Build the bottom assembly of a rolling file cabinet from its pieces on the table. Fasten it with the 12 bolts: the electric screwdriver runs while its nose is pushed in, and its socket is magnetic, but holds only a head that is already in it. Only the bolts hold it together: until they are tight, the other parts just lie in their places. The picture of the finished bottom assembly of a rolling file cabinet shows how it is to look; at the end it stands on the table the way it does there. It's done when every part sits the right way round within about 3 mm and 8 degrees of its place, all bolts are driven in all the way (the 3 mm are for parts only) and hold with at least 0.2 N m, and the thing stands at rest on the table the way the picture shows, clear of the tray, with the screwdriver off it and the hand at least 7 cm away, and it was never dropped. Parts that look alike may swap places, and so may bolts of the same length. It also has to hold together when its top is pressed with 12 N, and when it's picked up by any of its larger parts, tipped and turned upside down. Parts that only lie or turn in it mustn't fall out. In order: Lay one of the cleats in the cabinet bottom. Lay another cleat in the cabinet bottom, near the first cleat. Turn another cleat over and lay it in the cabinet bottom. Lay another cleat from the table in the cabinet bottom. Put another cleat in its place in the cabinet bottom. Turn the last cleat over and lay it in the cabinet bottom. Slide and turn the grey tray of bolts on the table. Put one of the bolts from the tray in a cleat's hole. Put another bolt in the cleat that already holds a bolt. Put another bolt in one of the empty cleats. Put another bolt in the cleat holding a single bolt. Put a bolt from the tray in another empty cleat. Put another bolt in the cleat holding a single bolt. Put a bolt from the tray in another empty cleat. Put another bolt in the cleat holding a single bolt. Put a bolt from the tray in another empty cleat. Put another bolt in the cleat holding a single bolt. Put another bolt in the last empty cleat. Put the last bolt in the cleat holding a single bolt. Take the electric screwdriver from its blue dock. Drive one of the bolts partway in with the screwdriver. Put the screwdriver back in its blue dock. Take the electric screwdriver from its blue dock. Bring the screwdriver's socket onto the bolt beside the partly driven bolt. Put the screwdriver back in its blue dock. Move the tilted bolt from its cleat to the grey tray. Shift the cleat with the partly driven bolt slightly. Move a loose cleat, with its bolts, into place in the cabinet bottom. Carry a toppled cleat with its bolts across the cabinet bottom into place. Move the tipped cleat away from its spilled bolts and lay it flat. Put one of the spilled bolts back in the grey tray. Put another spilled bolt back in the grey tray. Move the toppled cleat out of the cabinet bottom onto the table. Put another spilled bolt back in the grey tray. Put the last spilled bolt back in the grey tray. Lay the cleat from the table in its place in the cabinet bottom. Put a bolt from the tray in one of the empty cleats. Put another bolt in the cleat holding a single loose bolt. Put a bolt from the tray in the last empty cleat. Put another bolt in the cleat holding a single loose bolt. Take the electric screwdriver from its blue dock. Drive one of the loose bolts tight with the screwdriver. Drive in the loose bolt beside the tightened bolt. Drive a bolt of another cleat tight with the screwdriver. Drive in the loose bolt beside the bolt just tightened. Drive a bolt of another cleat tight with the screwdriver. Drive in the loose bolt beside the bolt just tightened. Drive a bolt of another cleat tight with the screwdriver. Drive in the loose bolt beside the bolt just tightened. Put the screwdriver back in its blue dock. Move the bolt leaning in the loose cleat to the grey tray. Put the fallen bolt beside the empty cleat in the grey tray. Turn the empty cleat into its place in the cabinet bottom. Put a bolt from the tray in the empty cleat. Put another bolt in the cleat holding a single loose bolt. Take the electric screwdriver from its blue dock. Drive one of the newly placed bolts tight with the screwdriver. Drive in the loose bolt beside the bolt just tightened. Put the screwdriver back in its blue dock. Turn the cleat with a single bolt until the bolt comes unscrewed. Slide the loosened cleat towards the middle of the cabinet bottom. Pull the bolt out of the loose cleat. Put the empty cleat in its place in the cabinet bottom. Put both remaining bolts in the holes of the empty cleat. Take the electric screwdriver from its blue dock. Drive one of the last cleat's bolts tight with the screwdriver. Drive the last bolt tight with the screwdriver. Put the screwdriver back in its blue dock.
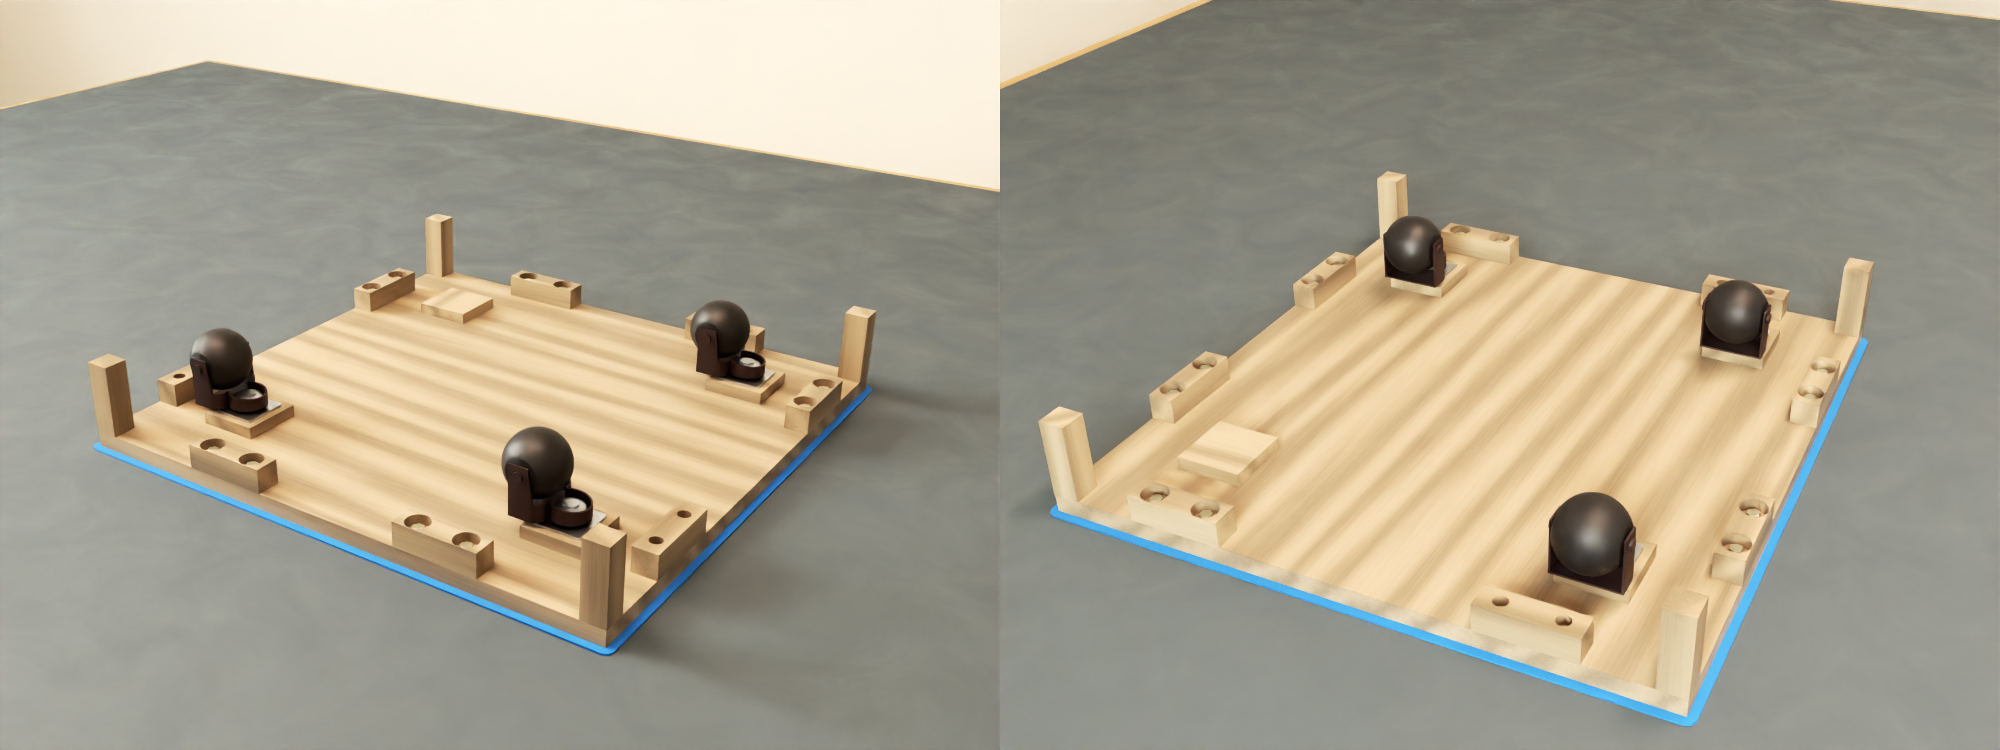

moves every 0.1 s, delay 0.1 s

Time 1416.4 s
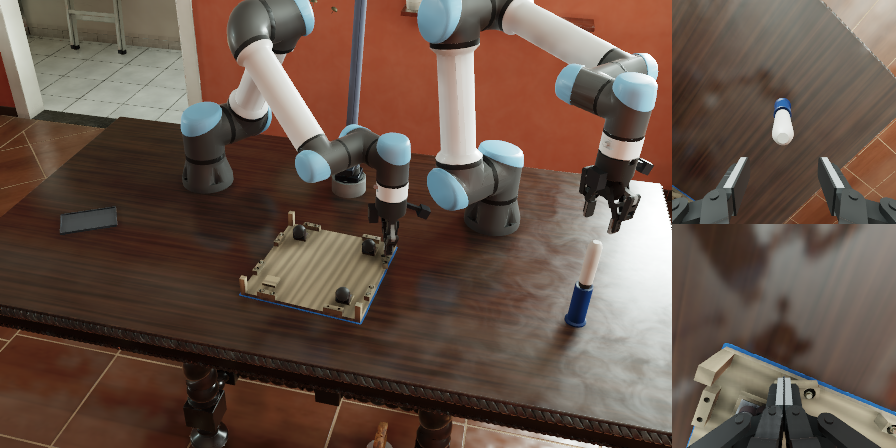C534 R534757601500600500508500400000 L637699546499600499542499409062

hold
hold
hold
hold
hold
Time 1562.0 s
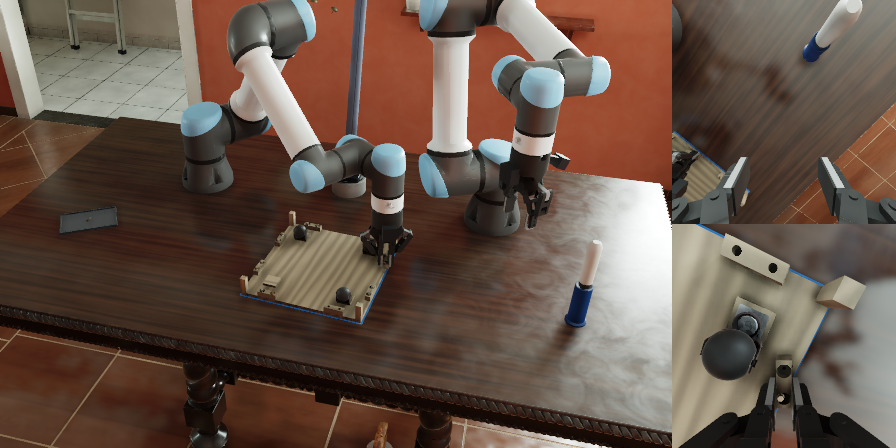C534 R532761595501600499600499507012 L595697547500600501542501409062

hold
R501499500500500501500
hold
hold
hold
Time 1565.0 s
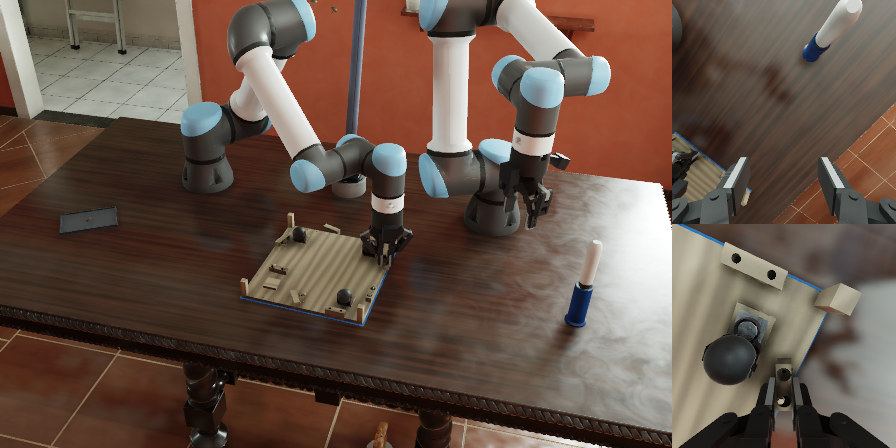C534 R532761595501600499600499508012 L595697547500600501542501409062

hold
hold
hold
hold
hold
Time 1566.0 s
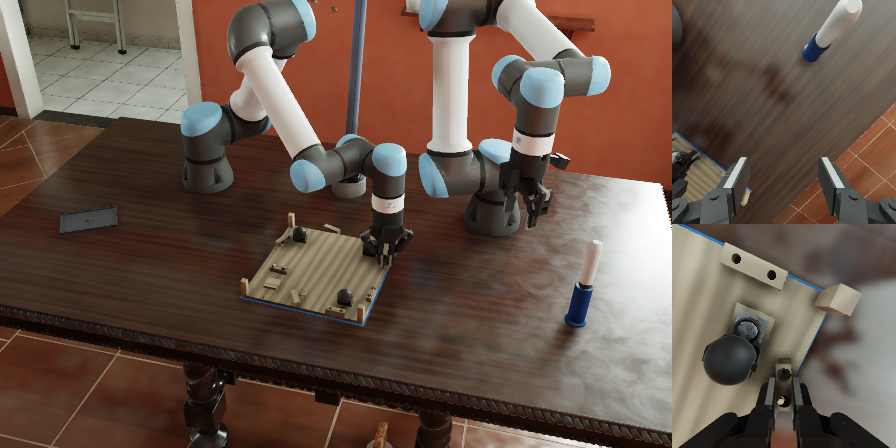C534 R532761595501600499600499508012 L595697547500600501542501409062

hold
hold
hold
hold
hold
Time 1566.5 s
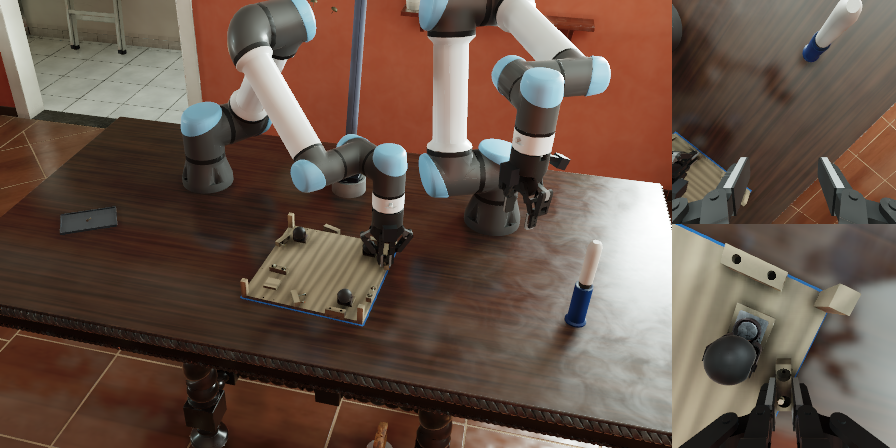C534 R532761595501600500600499508012 L595697547500600501542501409062

hold
hold
hold
hold
hold
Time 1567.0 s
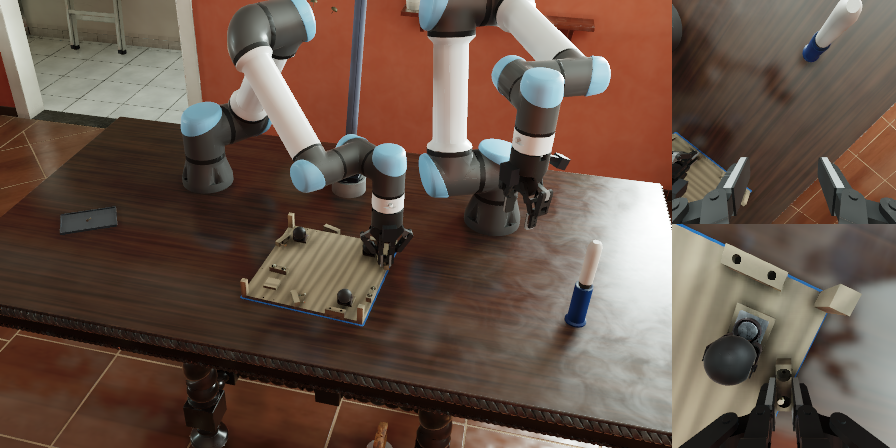C534 R532761595501600500600499508013 L595697547500600501542501409062

hold
hold
hold
hold
hold
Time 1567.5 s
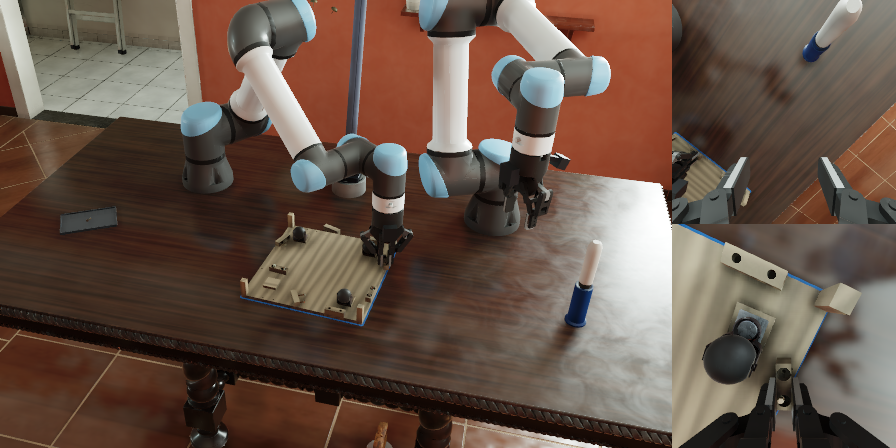C534 R532761595500600499600500507012 L595697547500600501542501409062

hold
hold
hold
hold
hold
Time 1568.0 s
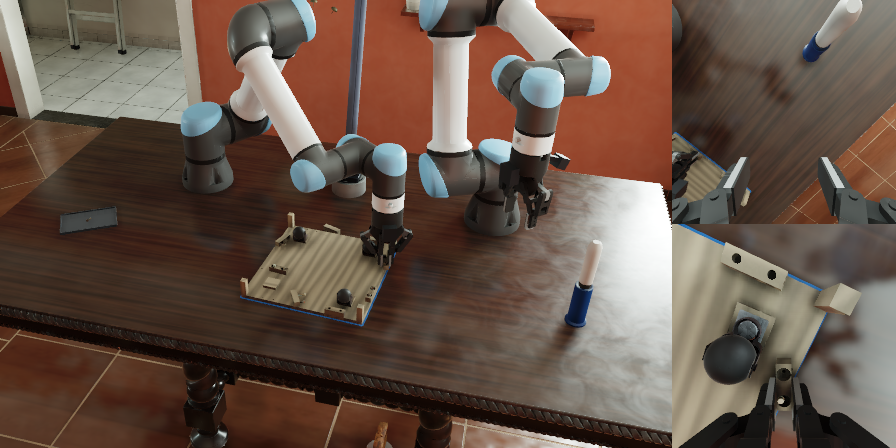C534 R532761595501600499600499507012 L595697547500600501542501409062

hold
hold
hold
hold
hold
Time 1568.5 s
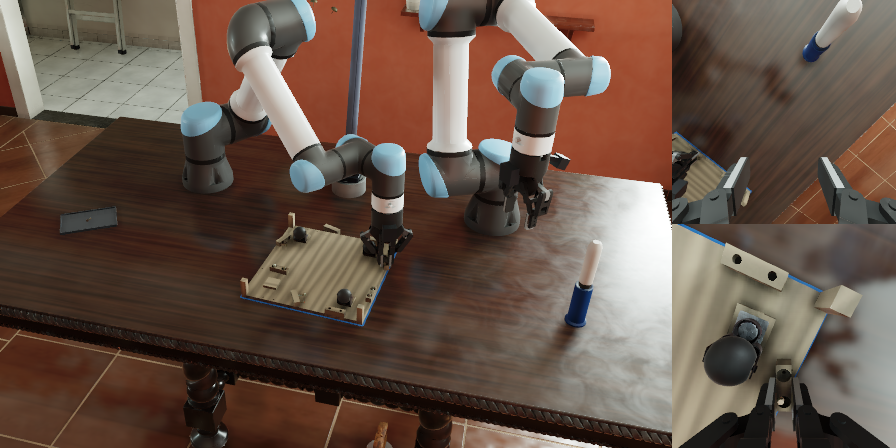C534 R532761595502600499600498507012 L595697547500600501542501409062

hold
hold
hold
hold
hold
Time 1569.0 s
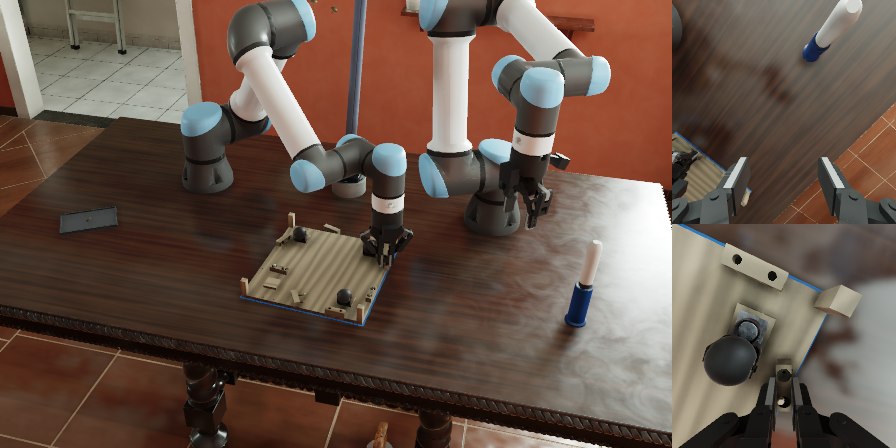C534 R532761595501600499600499507012 L595697547500600501542501409062

hold
hold
hold
hold
hold
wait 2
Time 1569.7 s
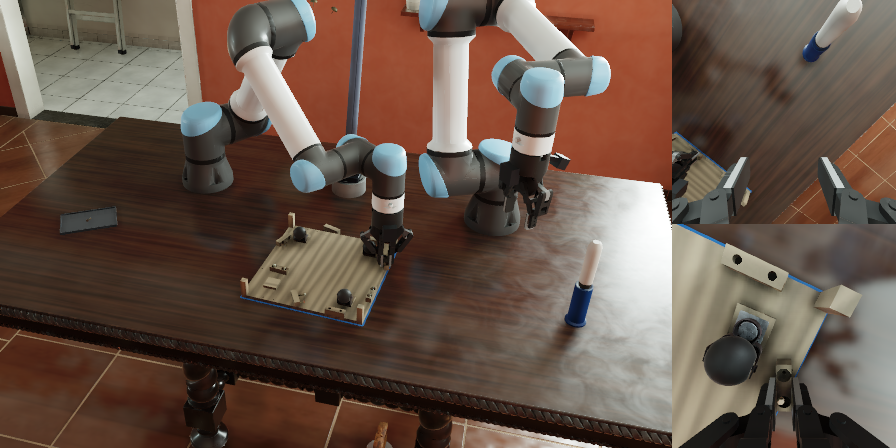C534 R532761595501600500600499507012 L595697547500600501542501409062

hold
hold
hold
hold
hold
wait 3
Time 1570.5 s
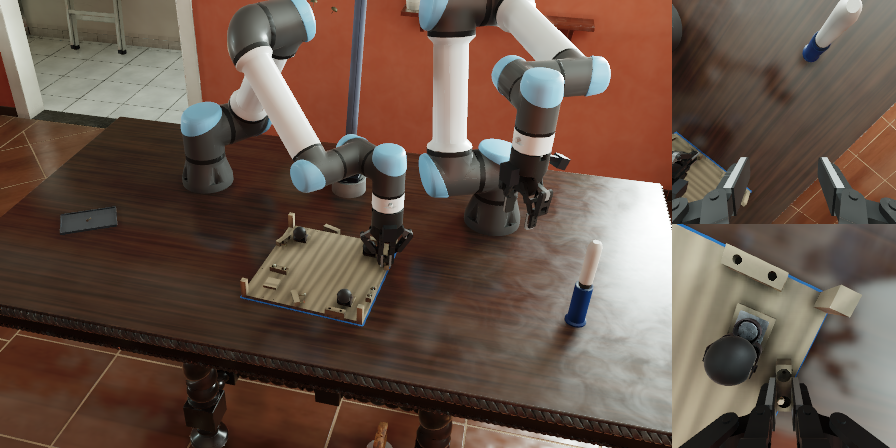C534 R532761595501600500600499507012 L595697547500600501542501409062

hold
hold
hold
hold
hold
hold
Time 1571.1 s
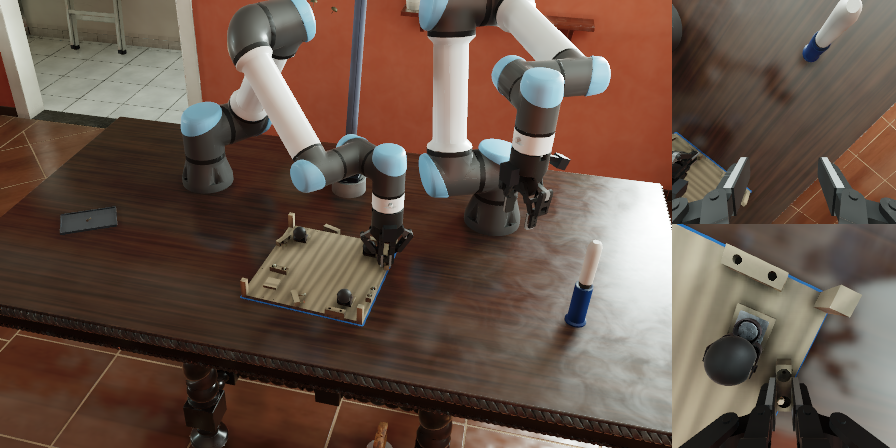C534 R532761595501600500600499507012 L595697547500600501542501409062

hold
hold
hold
hold
hold
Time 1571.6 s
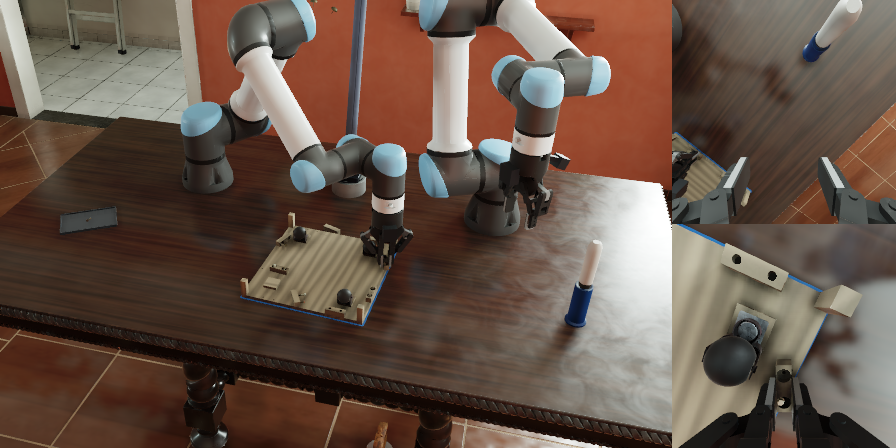C534 R532761595501600500600499507012 L595697547500600501542501409062

hold
hold
hold
hold
hold
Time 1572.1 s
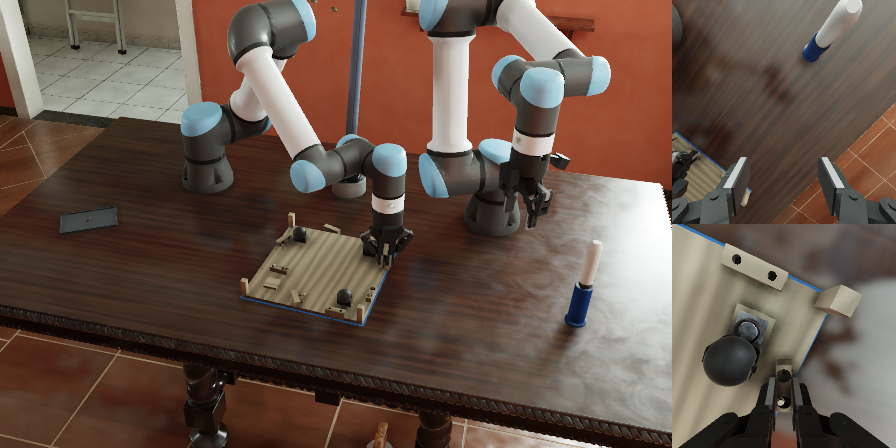C534 R532761595501600500600499507012 L595697547500600501542501409062

hold
hold
hold
hold
hold
hold
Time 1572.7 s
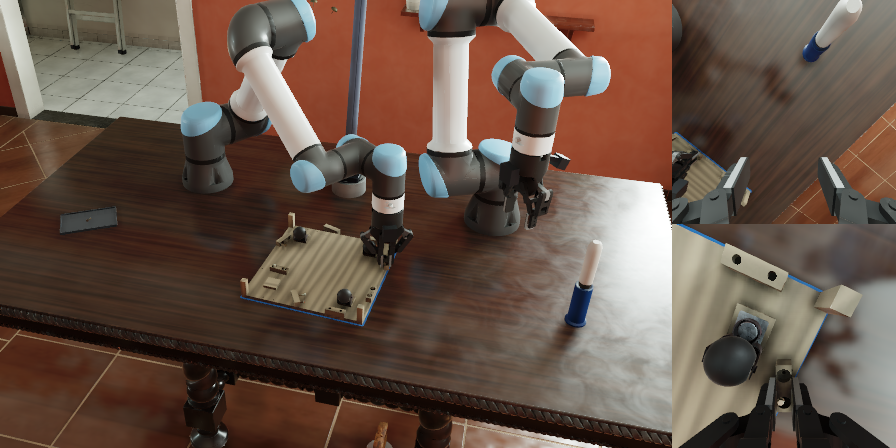C534 R532761595501600500600499507012 L595697547500600501542501409062

hold
hold
hold
hold
hold
hold
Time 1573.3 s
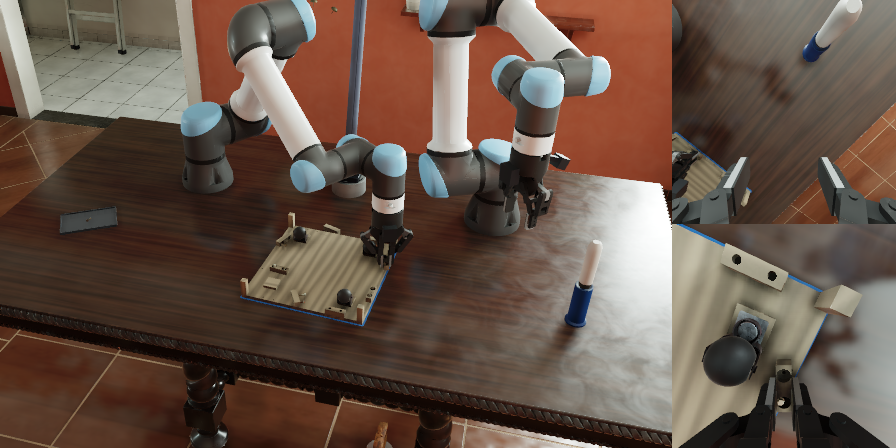C534 R532761595501600500600499507012 L595697547500600501542501409062

hold
hold
hold
hold
hold
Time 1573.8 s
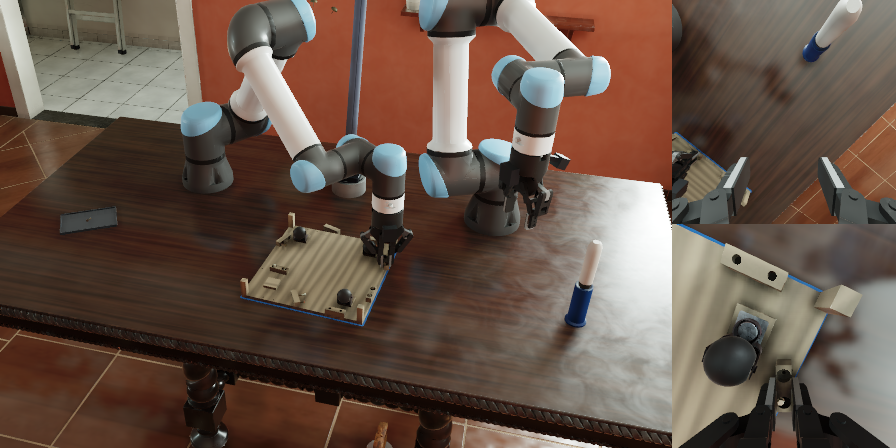C534 R532761595501600500600499507012 L595697547500600501542501409062

hold
hold
hold
hold
hold
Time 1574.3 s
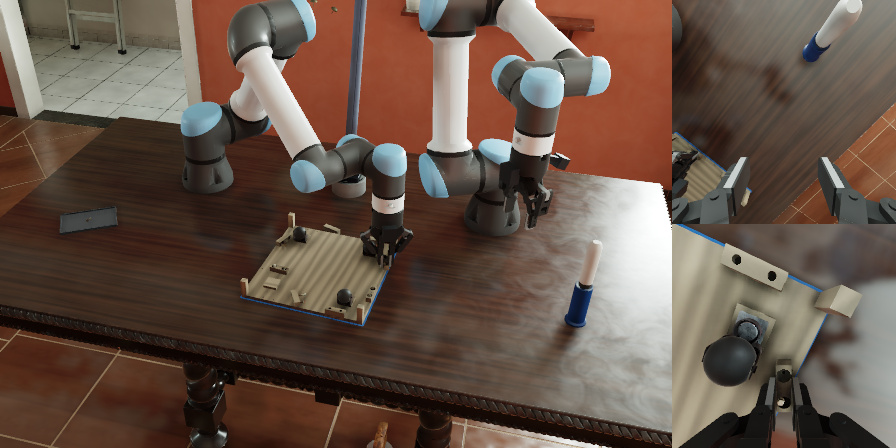C534 R532761595501600500600499507012 L595697547500600501542501409062

hold
hold
hold
hold
hold
hold
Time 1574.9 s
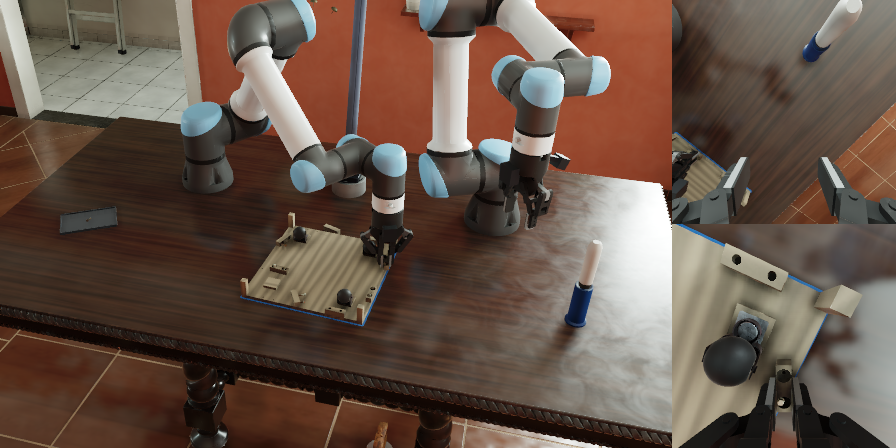C534 R532761595501600500600499507012 L595697547500600501542501409062

hold
hold
hold
hold
hold
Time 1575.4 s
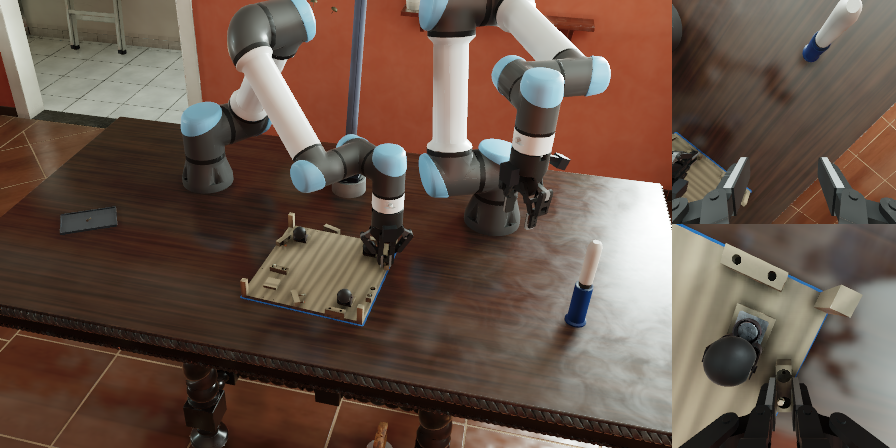C534 R532761595501600500600499507012 L595697547500600501542501409062

hold
hold
hold
hold
hold
hold
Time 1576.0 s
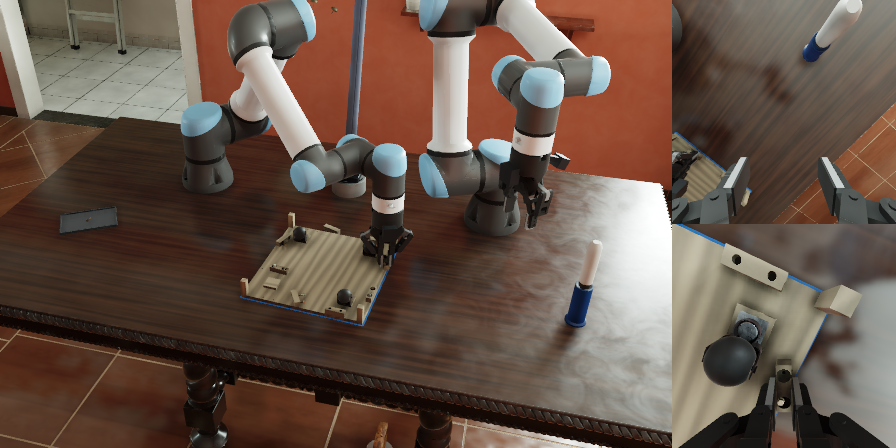C534 R532761595501600500600499507012 L595697547500600501542501409062

hold
hold
hold
hold
hold
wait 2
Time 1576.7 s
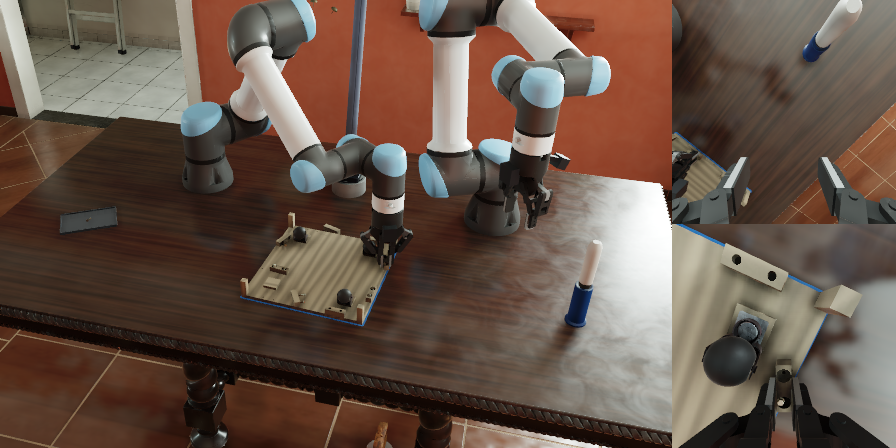C534 R532761595501600500600499507012 L595697547500600501542501409062

hold
hold
hold
hold
hold
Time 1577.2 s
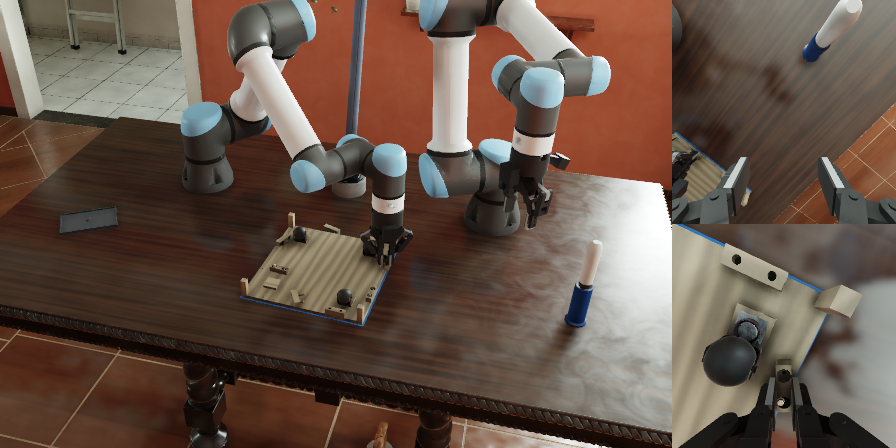C534 R532761595501600500600499507012 L595697547500600501542501409062

R497500500
R496500500
hold
hold
R496501500500500501514
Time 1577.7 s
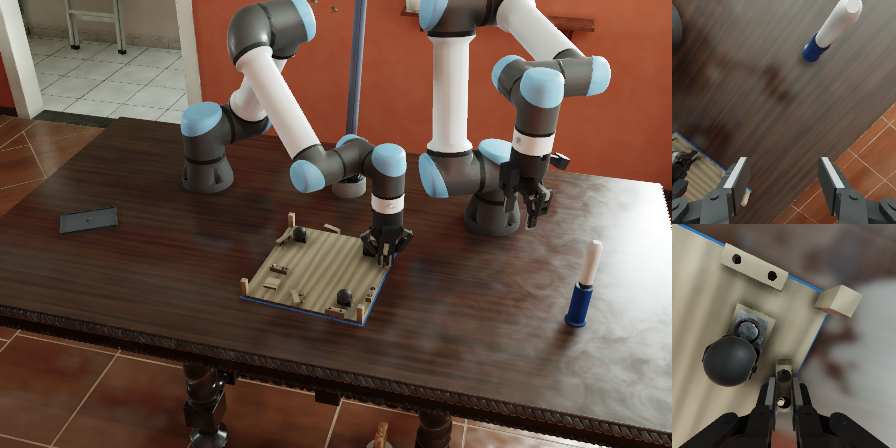C534 R532761595501600500600499507012 L595697547500600501542501409062

R496500500500500501511
hold
hold
hold
hold
hold
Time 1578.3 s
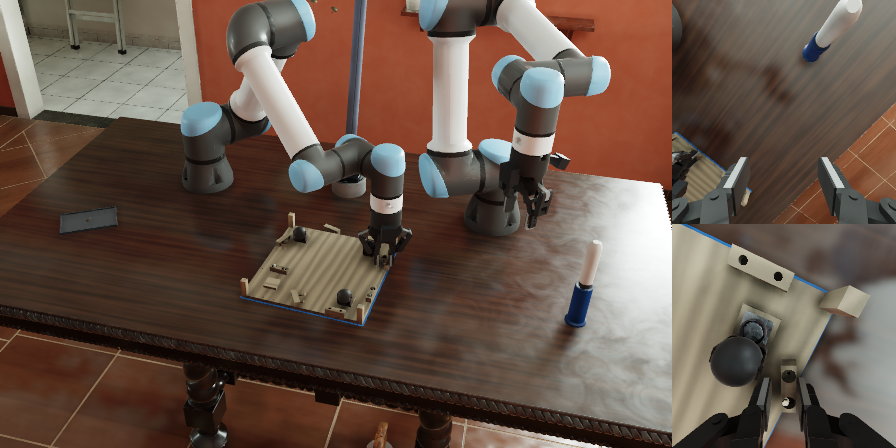C534 R531761595501600500600499507023 L595697547500600501542501409062

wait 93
R500499500
R500496500
R501493500
R501489500
R500485500
R500481500
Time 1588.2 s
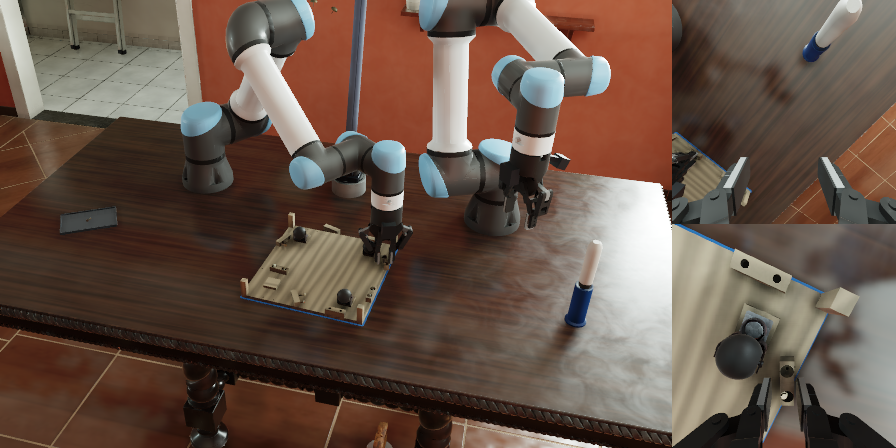C534 R532757595501600500600499507023 L595697547500600501542501409062

R500478500
R497476500500501501540
R493475500499502501540
R487476499498503500536
R479478498497505500500
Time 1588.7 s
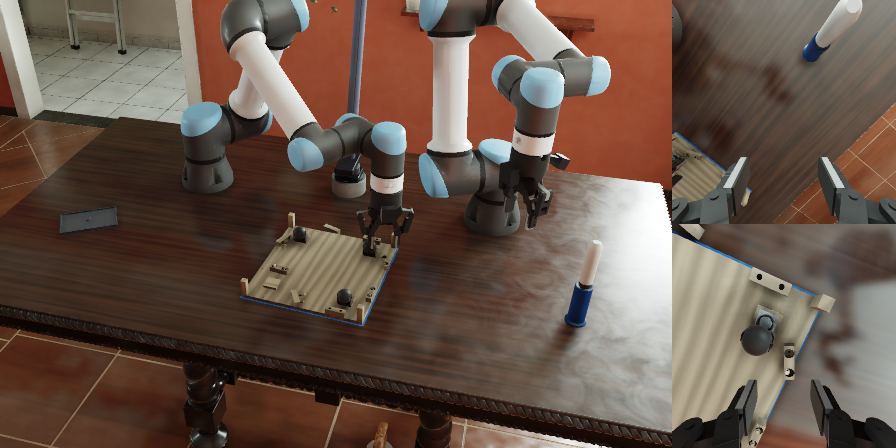C534 R529745595500600498600500506064 L595697547500600501542501409062

R472479497496507500500
R466479497496508500500
R463480496495509501500
R463480496494509501500
R463481496495509501500
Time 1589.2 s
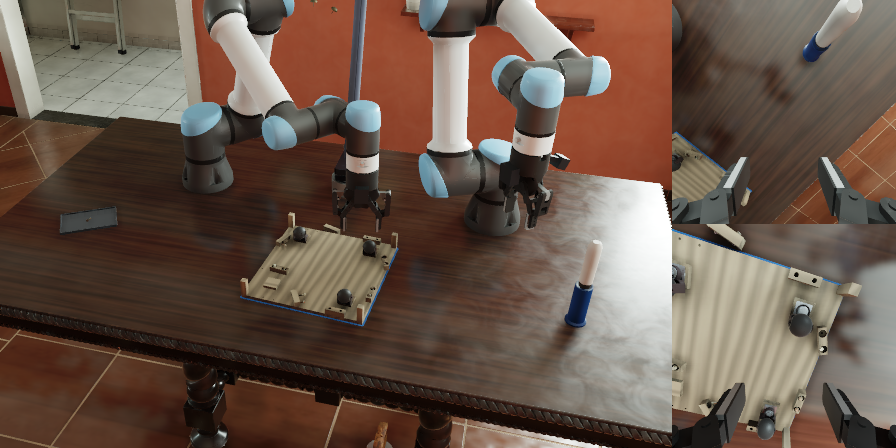C534 R512734594500599490600500491070 L595697547500600501542501409062

R462480496495509501500
R464481497495508502500
R470484498495507502500
R477488499497506502500
R484493498498504502500
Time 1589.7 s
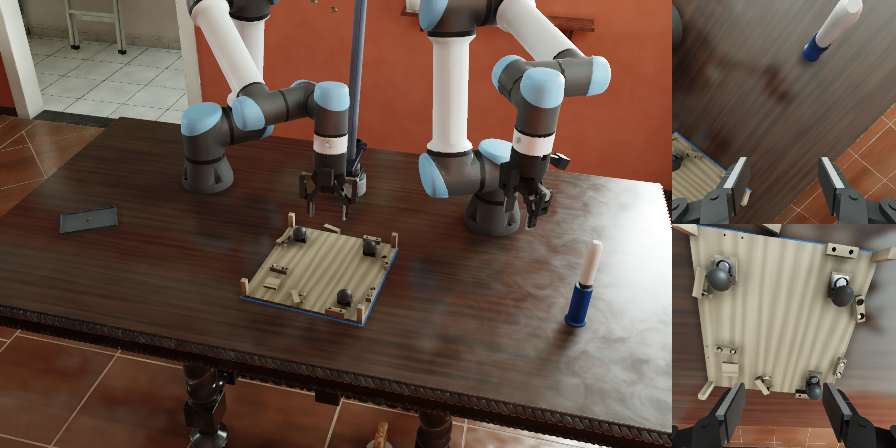C534 R494724592496598481597499477070 L595697547500600501542501409062

R491496498499502501500
hold
R499500500
hold
hold
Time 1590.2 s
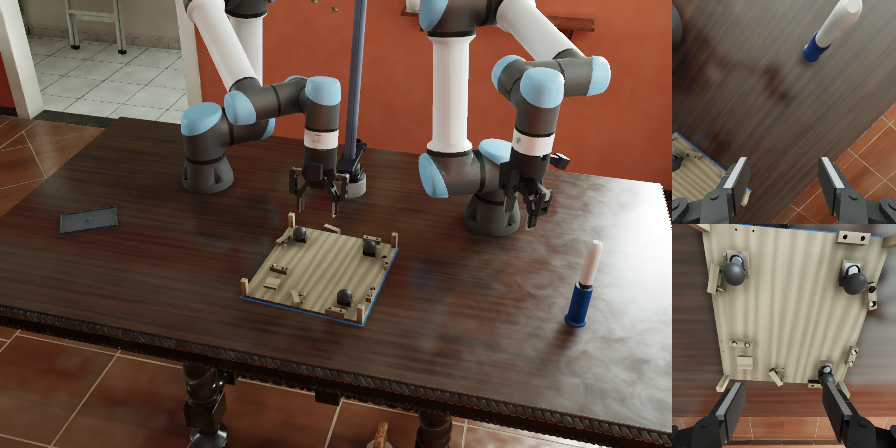C534 R491723592495598480597500474070 L595697547500600501542501409062

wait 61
R499501502501500500500
R498502504503500499510
R497504506507500498500
R496506509510500497500
R495508513513500497500
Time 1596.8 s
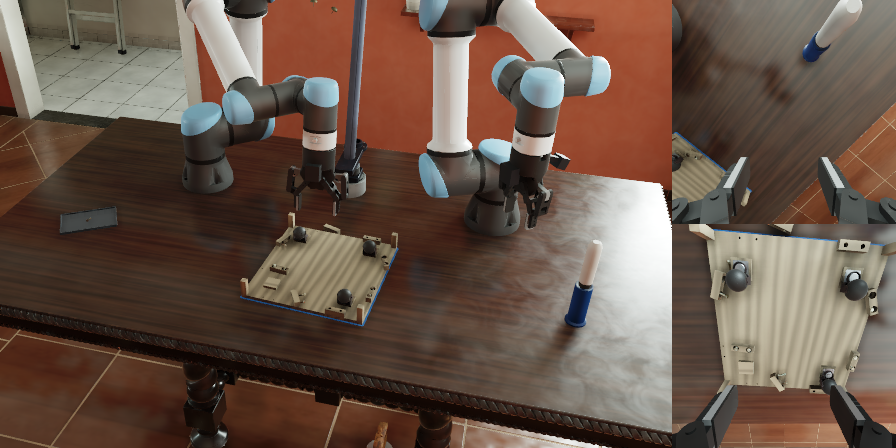C534 R490724594497599487597500474080 L595697547500600501542501409062

R493509515515500496500
R492510516517500496500
R491510517518500496500
R492510517518500495500
R492509516517500495500
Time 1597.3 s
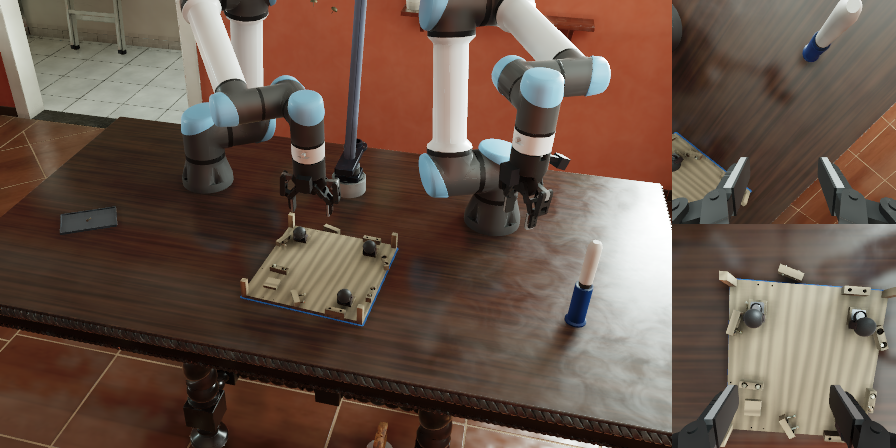C534 R486729602503599512597500474080 L595697547500600501542501409062

R493507514515500496500
R494506511513500497500
R496504508509500498500
R497503505506500499500
hold
